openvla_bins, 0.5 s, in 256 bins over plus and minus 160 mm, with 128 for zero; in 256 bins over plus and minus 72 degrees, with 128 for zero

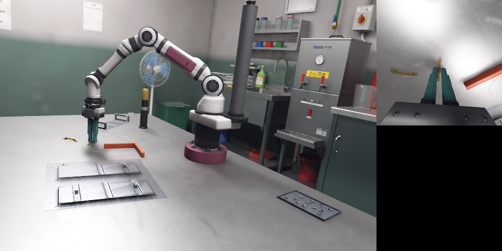R -398 58 1204, -10 97 22, 96 15 -22, 10. Camera 376, 10 -97 -22

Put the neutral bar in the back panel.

128 128 128 128 128 128 3
